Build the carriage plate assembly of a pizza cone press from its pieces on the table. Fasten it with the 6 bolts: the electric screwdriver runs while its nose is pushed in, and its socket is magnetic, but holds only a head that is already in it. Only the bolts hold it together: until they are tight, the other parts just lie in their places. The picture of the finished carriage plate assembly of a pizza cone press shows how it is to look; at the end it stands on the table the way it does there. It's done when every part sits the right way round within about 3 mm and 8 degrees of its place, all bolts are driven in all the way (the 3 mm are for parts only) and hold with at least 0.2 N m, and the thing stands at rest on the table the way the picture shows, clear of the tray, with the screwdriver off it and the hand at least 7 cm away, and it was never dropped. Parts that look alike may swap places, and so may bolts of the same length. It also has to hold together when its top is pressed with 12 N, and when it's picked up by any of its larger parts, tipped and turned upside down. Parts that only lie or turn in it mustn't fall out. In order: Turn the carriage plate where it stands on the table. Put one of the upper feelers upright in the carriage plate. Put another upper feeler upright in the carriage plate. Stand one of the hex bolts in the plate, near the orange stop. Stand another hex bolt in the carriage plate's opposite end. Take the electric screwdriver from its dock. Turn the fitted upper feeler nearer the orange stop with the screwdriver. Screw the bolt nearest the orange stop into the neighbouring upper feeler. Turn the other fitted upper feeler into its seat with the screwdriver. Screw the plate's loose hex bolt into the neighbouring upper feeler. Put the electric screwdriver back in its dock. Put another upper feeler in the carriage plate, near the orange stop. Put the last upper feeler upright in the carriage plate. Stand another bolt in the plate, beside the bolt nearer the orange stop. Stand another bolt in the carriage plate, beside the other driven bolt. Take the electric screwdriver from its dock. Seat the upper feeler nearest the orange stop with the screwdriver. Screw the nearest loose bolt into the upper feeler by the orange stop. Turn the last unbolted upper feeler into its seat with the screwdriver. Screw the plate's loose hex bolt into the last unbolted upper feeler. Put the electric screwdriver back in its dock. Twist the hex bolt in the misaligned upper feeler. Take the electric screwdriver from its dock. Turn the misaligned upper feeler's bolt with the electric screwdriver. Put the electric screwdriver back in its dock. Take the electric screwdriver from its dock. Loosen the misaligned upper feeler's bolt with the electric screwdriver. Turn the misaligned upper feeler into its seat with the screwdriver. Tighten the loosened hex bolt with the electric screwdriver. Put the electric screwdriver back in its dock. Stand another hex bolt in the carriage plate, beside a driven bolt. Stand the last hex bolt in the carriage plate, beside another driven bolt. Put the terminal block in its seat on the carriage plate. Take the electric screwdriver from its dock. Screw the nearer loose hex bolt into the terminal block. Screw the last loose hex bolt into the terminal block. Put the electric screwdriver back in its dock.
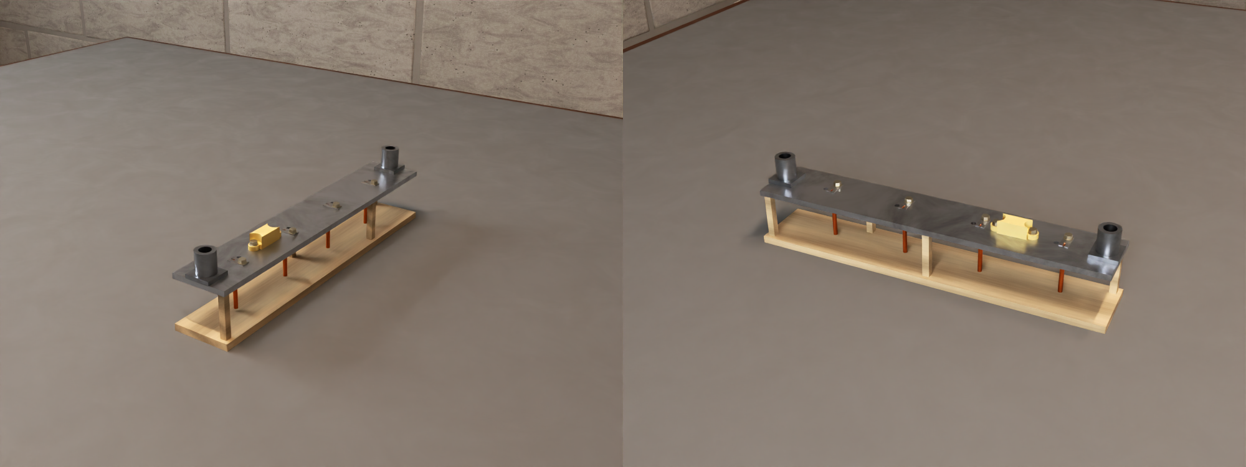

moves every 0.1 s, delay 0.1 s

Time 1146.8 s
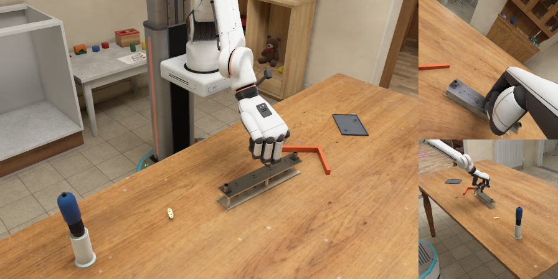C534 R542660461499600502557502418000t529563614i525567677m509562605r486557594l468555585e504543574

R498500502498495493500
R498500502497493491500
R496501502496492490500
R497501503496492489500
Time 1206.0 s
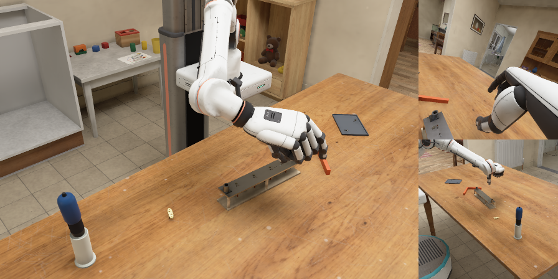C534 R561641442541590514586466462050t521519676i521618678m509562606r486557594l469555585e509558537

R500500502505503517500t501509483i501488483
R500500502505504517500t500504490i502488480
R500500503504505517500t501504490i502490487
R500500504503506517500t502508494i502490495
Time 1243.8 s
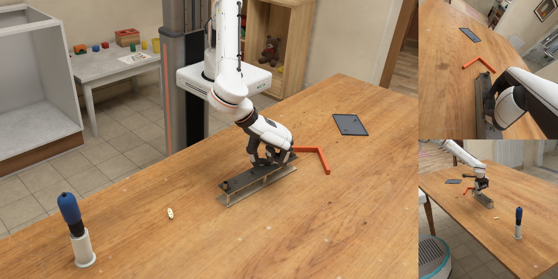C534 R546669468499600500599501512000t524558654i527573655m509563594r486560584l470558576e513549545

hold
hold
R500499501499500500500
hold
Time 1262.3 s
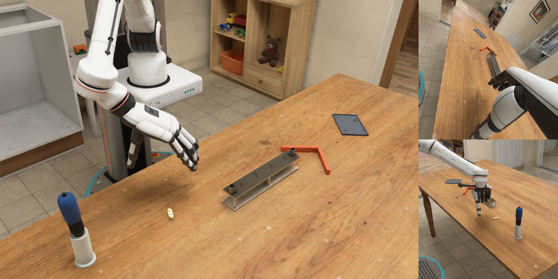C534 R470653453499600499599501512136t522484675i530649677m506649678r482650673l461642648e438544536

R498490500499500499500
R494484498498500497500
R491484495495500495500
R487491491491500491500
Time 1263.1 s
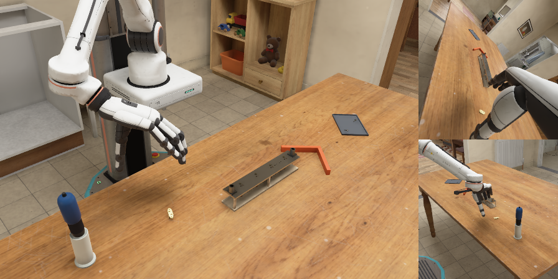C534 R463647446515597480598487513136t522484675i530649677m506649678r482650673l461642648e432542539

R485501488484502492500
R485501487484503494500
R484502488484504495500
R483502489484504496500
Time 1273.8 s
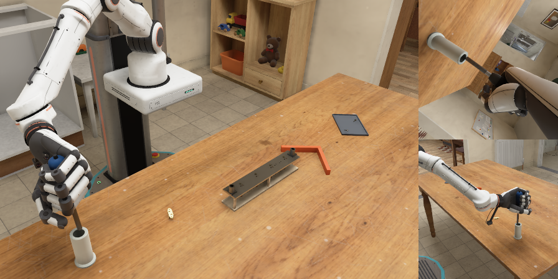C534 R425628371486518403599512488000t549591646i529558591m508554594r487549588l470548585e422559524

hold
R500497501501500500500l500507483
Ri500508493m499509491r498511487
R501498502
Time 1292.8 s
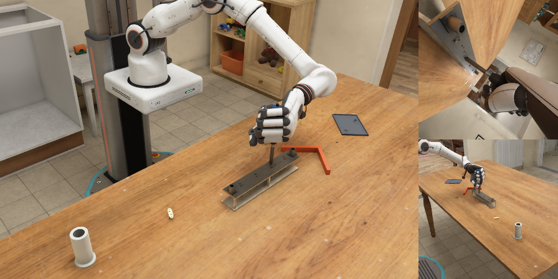C534 R525638467402517494509516402000t549591646i529559591m508555594r486550586l470549582e505567553

hold
hold
Ri501508493l499507493
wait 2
R499498500499500499500
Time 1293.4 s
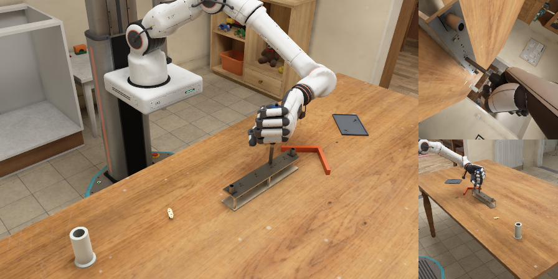C534 R524638467402517494509516402000t549591646i529559591m508555594r486550586l470549581e505566553

R499499501
hold
R499500500
hold
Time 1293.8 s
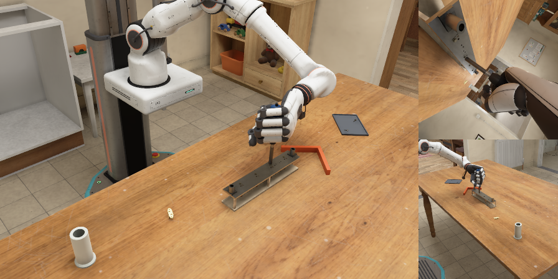C534 R524638467402517494509516402000t549591646i529559591m508555594r486550586l470549581e505566553

R498500500
hold
Ri502507493r500511490
R499500500
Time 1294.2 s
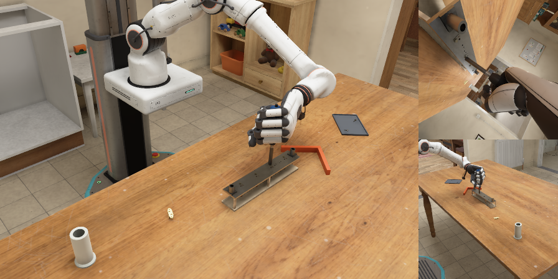C534 R524639467402517494509516402000t549591646i529559591m508555594r486550586l470549581e505567553

hold
Rr499511490
hold
hold
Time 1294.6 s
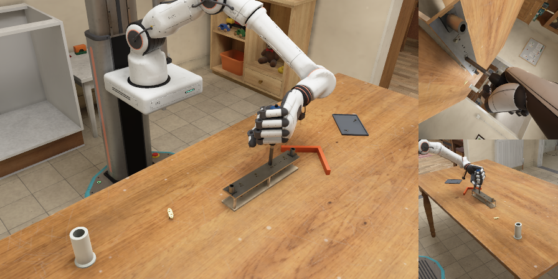C534 R524639467402517494509516402000t549591646i530559591m508555594r487550586l470549581e505567553

Ri500508493
hold
R499499501
R500499501
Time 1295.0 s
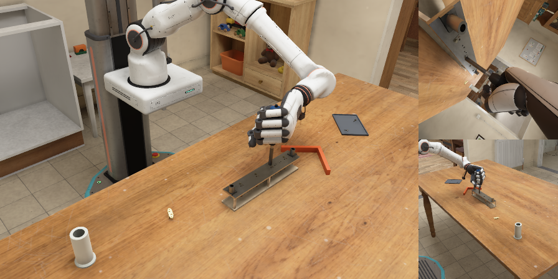C534 R524639467402517494509516402000t549591646i529559591m508555594r487550586l470549581e505567553

Rm501508489
Rr498511491
hold
hold
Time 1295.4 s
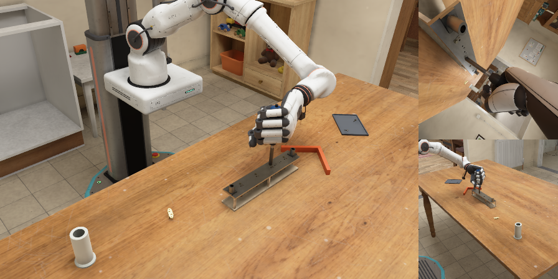C534 R524639467402517494509516402000t549591646i529559591m508555594r486550586l470549581e505567553

hold
hold
hold
Rm500508489
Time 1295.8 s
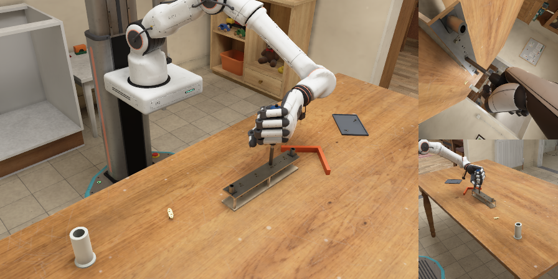C534 R524639467402517494509516402000t549591646i529559591m508555594r486550586l470549581e505567553

hold
hold
hold
hold
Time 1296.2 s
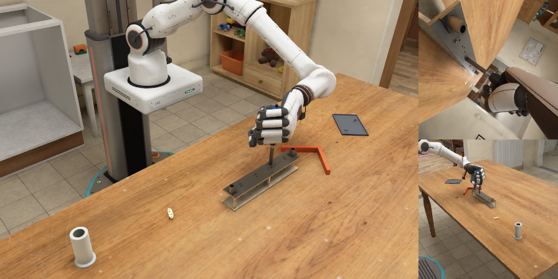C534 R524639467402517494509516402000t549591646i529559591m508555594r486550586l470549581e505567553

hold
hold
Rr499511491
hold
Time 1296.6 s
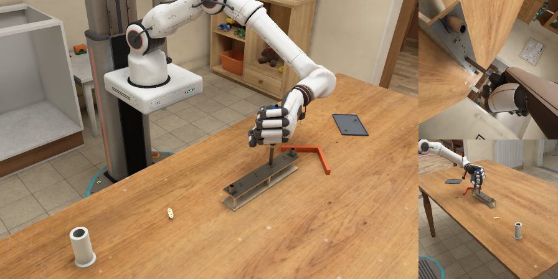C534 R524639467402517494509516402000t549591646i529559591m508555594r486550586l470549581e505567553

Rl498507493
hold
hold
Rl499507493
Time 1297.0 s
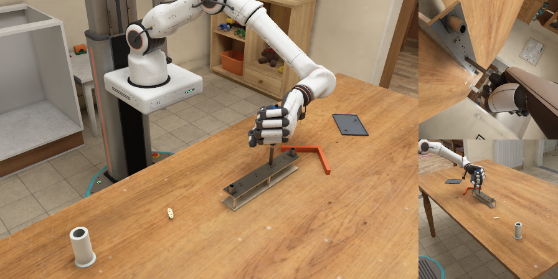C534 R524639467402517494509516402000t549591646i529559591m508555594r486550586l469549581e505567553

hold
hold
hold
Ri501507493
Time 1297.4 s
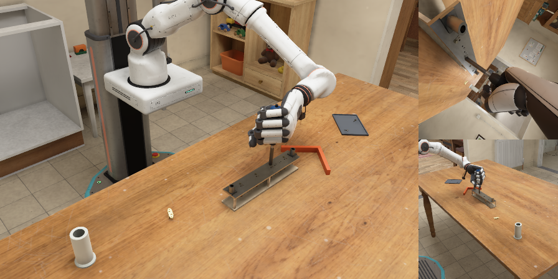C534 R524639467402517494509516402000t549591646i529559591m508555594r486550586l470549581e505567553

hold
hold
hold
hold
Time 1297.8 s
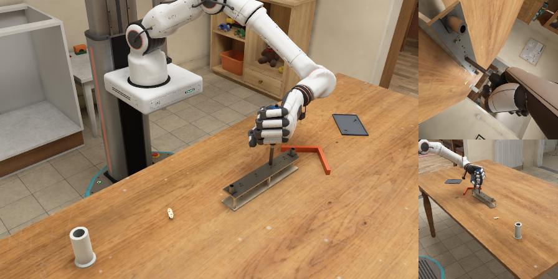C534 R524639467402517494509516402000t549591646i529559591m508555594r486550586l470549581e505567553

Rr499511490l500507492
hold
hold
hold
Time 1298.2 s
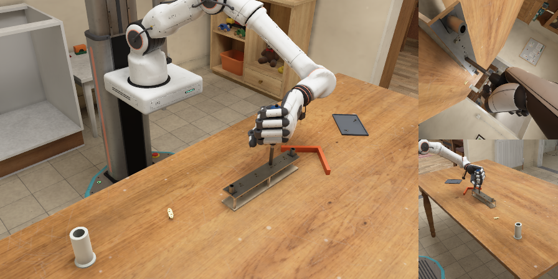C534 R524639467402518494509516402000t549591646i529559591m508555593r486550586l470548581e505567553

Rr499511491
Rl499508493
hold
hold
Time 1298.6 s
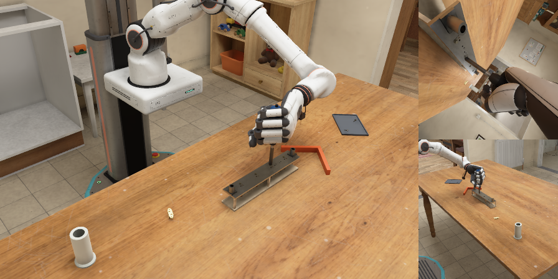C534 R524639467402517494509516402000t549591646i529559591m508555594r486550586l470548581e505567553

R499500500
R498500499501498500500
R498499498501497500500
R498499499500497500500
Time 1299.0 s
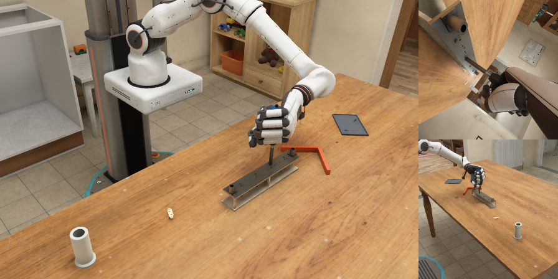C534 R524639466402518493510516402000t549591646i529559591m508555594r486550586l470549581e505566553

R499499499500497500500
R499499499500496500500l499508493
R498499499500496500500
R498499499500497499500
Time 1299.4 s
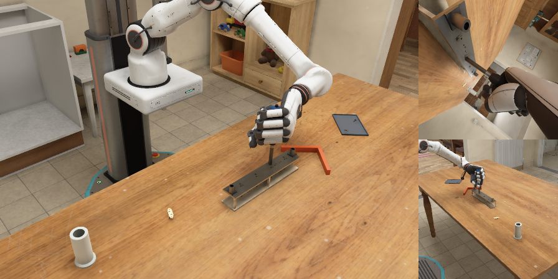C534 R524639465402517488515516403000t549591646i529559591m508555594r486550586l470549581e504564554

R498499498500497500500
R499499498500497500500
R499500498500497500500
R499499498500497499500
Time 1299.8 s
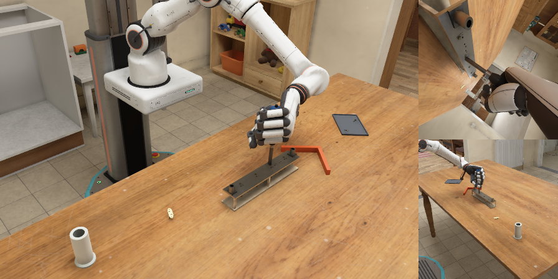C534 R524639465403517484519516403000t549591646i529559591m508555594r486550586l470549581e503562555

R499499499500497499500
hold
hold
Rl498507494
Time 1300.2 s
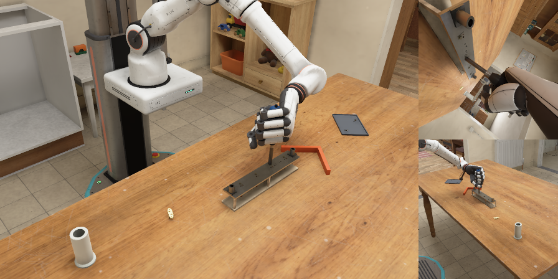C534 R524639464404518480523516404000t549591646i529559591m508555594r486550586l470549581e502561555

hold
hold
R500499499500499500500r499511491
R500499498500498500500l499507493
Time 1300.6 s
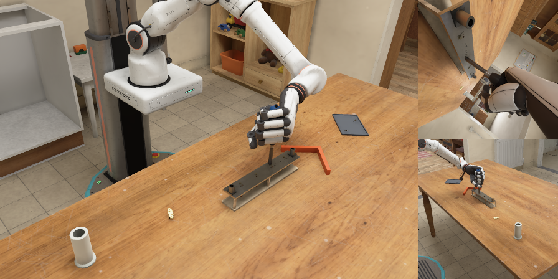C534 R524639464404518480523516404000t549591646i529559591m508555594r486550586l469549581e502561555

R500499498500497500500
R500500499500497500500
R499500500500497500500
R498500500500497499500
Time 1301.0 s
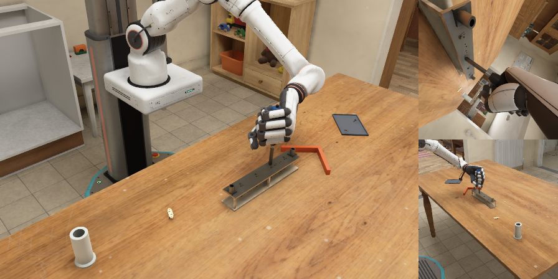C534 R525639463404517476527516405000t549591646i529559591m508555594r486550586l470549581e502560556

R498499499500497499500
R498499498500497500500
R499499497500497500500i501508493
R499499497500497500500
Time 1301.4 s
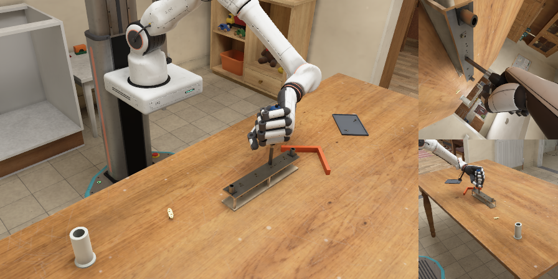C534 R525639462405518473530516406000t549591646i529559591m508555594r486550586l470549581e500558557

R499499498500497500500
R500499499500497500500
R500499500500497500500l500507493
hold
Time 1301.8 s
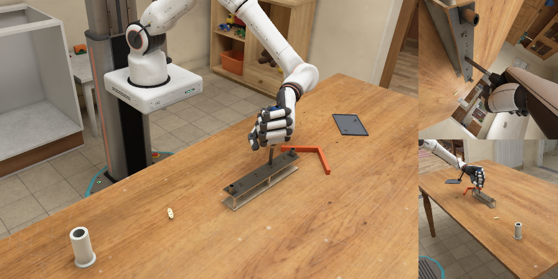C534 R525639461407517468535516408000t549591646i529559591m508555594r486550586l470549581e499556557

hold
hold
hold
hold
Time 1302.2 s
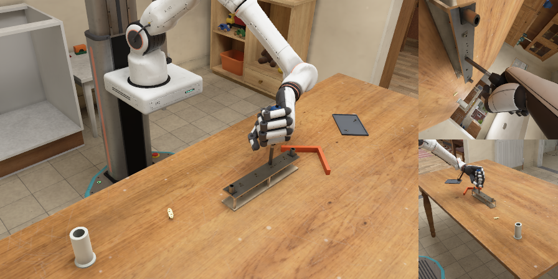C534 R526639461407517467536516408000t549591646i529559591m508555594r486550586l470549581e499556557

R499500499500499500500
R499499498500497500500
R499499498500497499500l499507492
R499499499500497500500r498511491
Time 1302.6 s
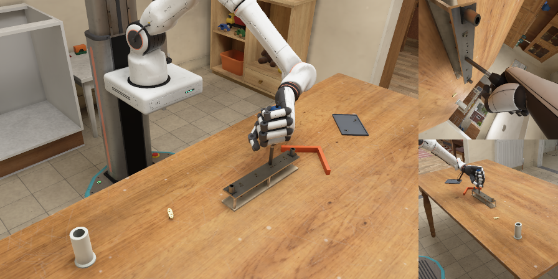C534 R526639460408518464538516409000t549591646i529559591m508555594r486550586l470549581e499555558

R499499499500497500500
R499500499500497499500l499507493
R498499499500497500500
R498499498500497500500r499511491
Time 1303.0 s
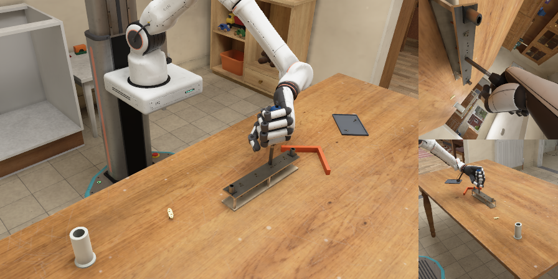C534 R526639459410518461542516411000t549591646i529559591m508555593r486550586l470549581e497554558

R499499497500497500500
R500499498500497500500
R500500499500496500500
hold
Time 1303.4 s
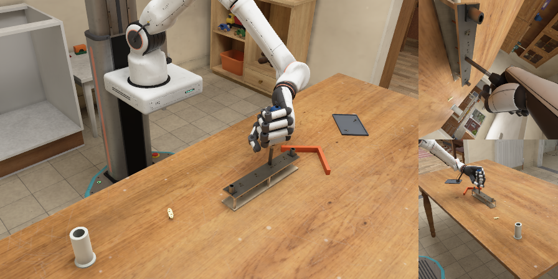C534 R526639458412517456546516413000t549591646i529559591m508555594r486550586l470549581e496552558

R499499500
R499499500500499500500
hold
hold
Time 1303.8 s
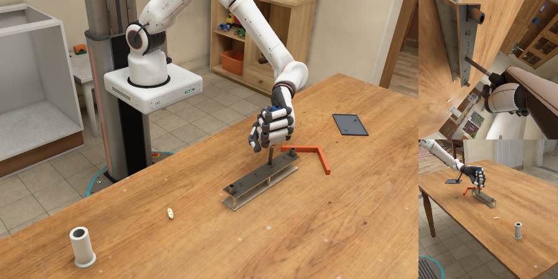C534 R526639458413518454548516414000t549591646i529559591m508555593r486550586l470549581e496552559

Rm501508490
R500500500500499500500
R501499499500498500500
R501499499500497500500i500508493
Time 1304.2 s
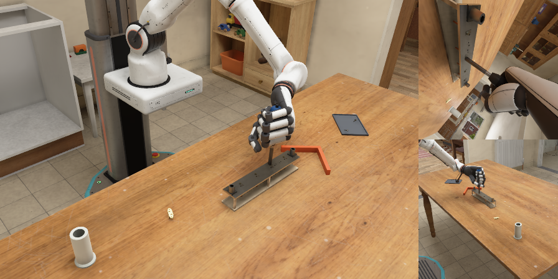C534 R527639458413518453549516414000t549591646i529559591m508555594r486550586l470549581e495551559

R500499499500497500500
R499499499500497499500
R499499499500497499500
R499499499500497500500
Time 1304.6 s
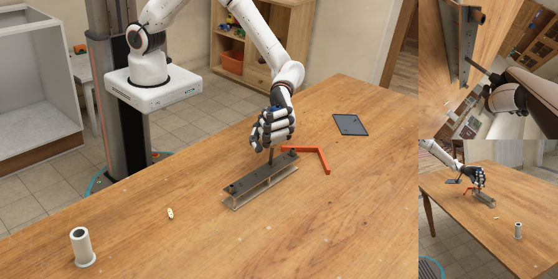C534 R527639457415518450553516417000t549591646i529559591m508555594r486550586l470549581e494550559

R499499498500497500500
R499499498500497500500i501508493m500508489
R499499498500496500500
R500500498500496500500
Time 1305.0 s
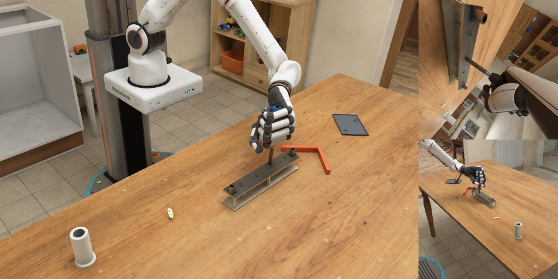C534 R528639456417517446556516419000t549591646i529559591m508555594r486550586l470549581e493549560

R500499499500497500500
hold
hold
hold
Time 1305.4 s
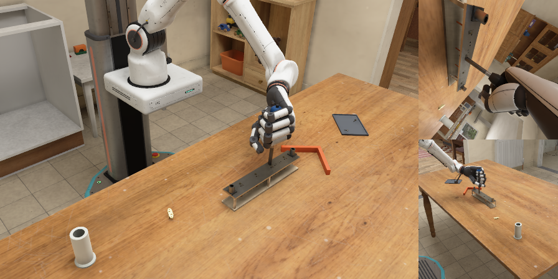C534 R528639455420518443559516421000t549591646i529559591m508555594r486550586l470549581e492548560

hold
hold
R500499500500499500500r499511491
R500499499500497499500
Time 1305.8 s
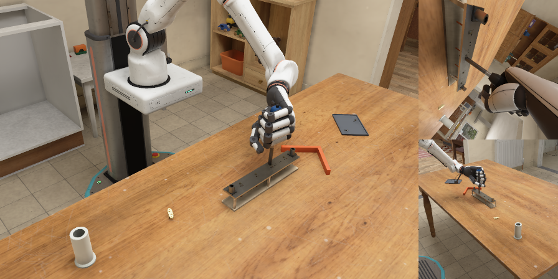C534 R528639455420517443559516421000t549591646i529559591m508555594r486550586l470549581e492548560

R500500498500497499500
R500499499500497500500i501508493
R500499500500497500500
R499500500500497500500
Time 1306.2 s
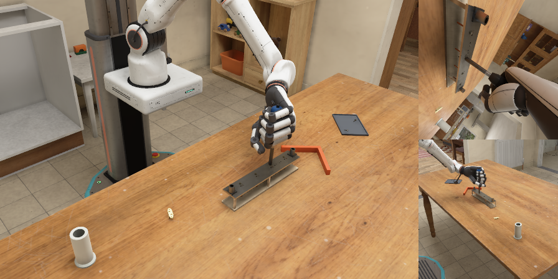C534 R529639455423517439563516424000t549591646i529559591m508555594r486550586l470549581e491547560

R499500499500497500500
R498499498500497500500
R499499498500497500500
R500499498500497500500
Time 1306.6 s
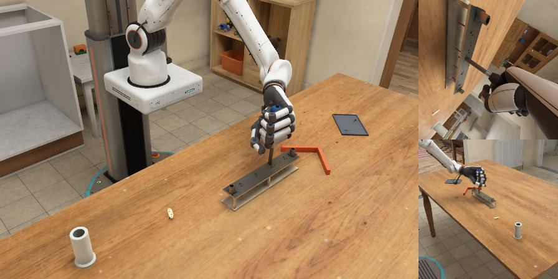C534 R529639454425518436566516427000t549591646i529559591m508555594r486550586l470549581e490546561

R500499498500497500500
R500499499500496500500
hold
hold
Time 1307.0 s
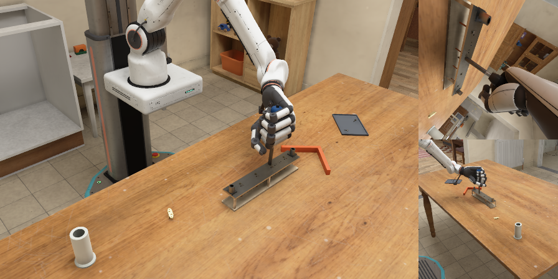C534 R530639453428517433570516430000t549591646i529559591m508555594r486550586l470549581e489545561

hold
hold
hold
R500499500
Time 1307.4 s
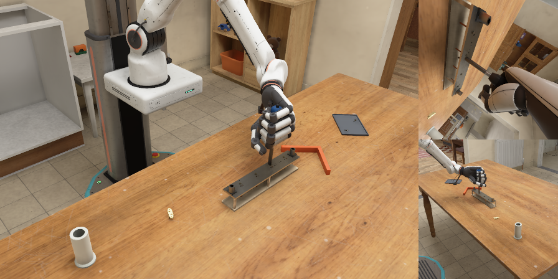C534 R530639453429518432570516430000t549591646i529559591m508555594r486550586l470549581e488545561

R500499498500498500500i502508493
R501499498500497499500
R500499499500497499500
R500499500500497500500l499508493
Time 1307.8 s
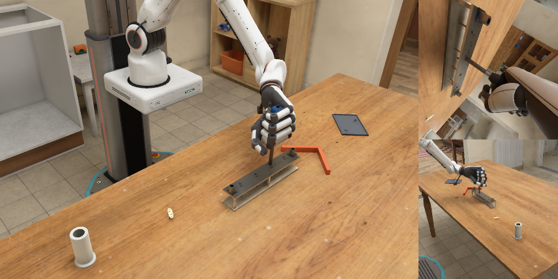C534 R531639452431518430572516432000t549591646i530559591m508555594r486550586l470549581e488544561

R500499500500497500500i501508493
R499500499500497500500
R499500498500496500500i500508493m500507489
R499500498500497500500
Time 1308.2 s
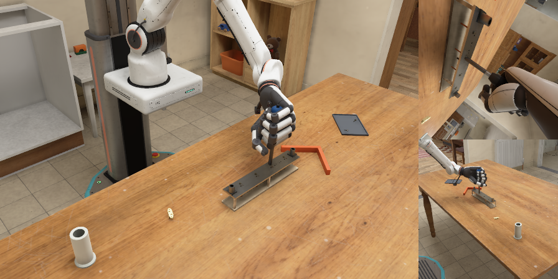C534 R531639452434517427575516436000t549591646i530559591m508555594r486550586l470549581e487543561

R499499498500497500500
R500499498500497500500
R500499499499497500500
R501499500500497500500
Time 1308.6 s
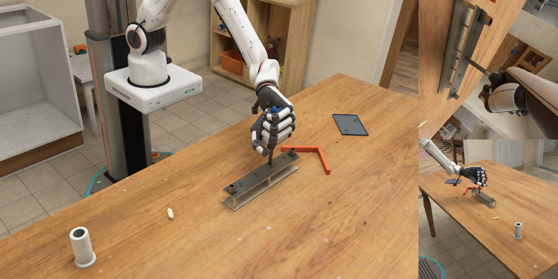C534 R532639451437518424578516439000t549591646i529559591m508555593r486550586l470549581e485543561

hold
hold
hold
hold
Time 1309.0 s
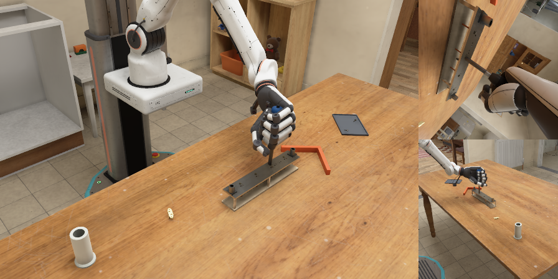C534 R533639451439518423579516441000t549591646i529559591m508555593r486550586l470549581e485542561

Rl499507492
R499499500499499500500
R500499499499498500500
R500500499500497500500
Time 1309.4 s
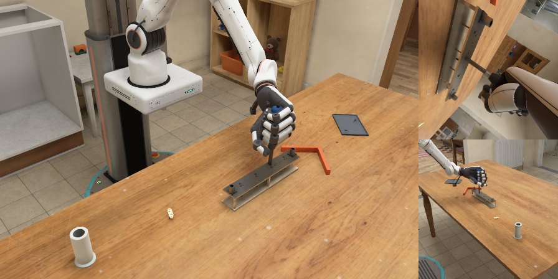C534 R533639451440517422580516442000t549591646i529559591m508555593r486550586l469549581e485542561

R500500500500497500500
R500499500500497500500
R500499500500497500500
R499499499500497500500
